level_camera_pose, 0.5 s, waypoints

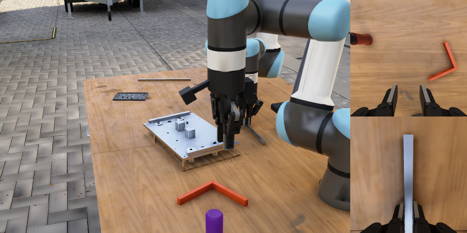R 241 605 1422, 0 100 0, 97 1 23, 11. L 93 372 797, 0 100 0, -23 0 97, 34. Camera 1393, -1 38 93, 100 4 0
R560651606500600500597501523011 L523593449500600500477500597034

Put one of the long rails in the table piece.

R560647606500600499597500524000 L523594454500600504479496598034
